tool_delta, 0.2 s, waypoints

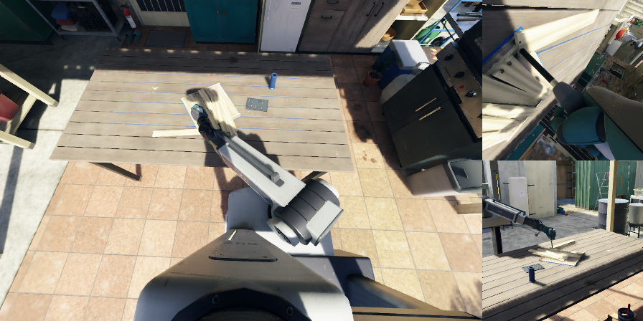R -207 739 607, 26 24 93, -95 23 21, 0, tips 36 65 102, 19 32 73, 6 28 74, -8 26 68, -21 27 68. Base. Camera 884, 0 93 37, 100 0 0

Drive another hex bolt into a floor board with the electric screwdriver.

R502497508500497502500t498503499i501499497m500501500r500503486l505502485 B500500500
